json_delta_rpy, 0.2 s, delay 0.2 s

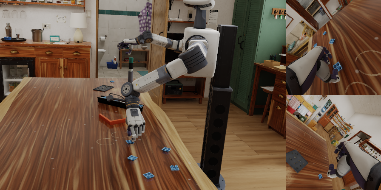R 561 -380 269, 46 -14 -88, 89 3 46, 26, tips 16 19 106, 17 76 107, 6 44 74, -10 40 66, -21 39 60. L 359 601 23, 0 1 -100, 35 -94 0, 26, tips 17 -19 106, 16 -76 107, 6 -44 74, -10 -40 66, -21 -39 60. Base. Camera 229 1787 574, 7 -96 -28, -99 -9 5

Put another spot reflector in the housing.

{"right": {"grip": 0.28}, "left": {"position": {"x": 0.4, "y": -1.4, "z": -3.8}, "rotation": {"roll": 0.1, "pitch": 0.0, "yaw": 0.8}, "grip": 0.28}}
